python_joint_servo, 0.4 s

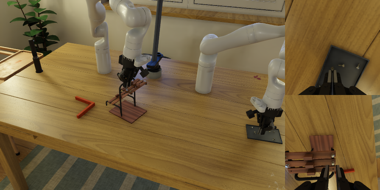R joints 33 47 -30 57 26 92 14, 474 34 226, -3 -20 -98, 95 -32 4, 14. L joints 91 -66 106 109 71 68 49, 367 645 43, 1 0 -100, -88 -47 -1, 2. Camera 1344 449 814, -77 -30 -57, -36 93 -1
right.servo_j([0.569, 0.822, -0.515, 0.987, 0.454, 1.600, 0.238])
right.gripper.move(0.014)
left.servo_j([1.587, -1.149, 1.856, 1.903, 1.239, 1.181, 0.857])
left.gripper.move(0.002)

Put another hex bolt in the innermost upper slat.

right.servo_j([0.669, 0.749, -0.288, 0.990, 0.183, 1.513, -0.063])
right.gripper.move(0.018)
left.servo_j([1.607, -1.123, 1.776, 1.863, 1.039, 1.324, 0.978])
left.gripper.move(0.000)
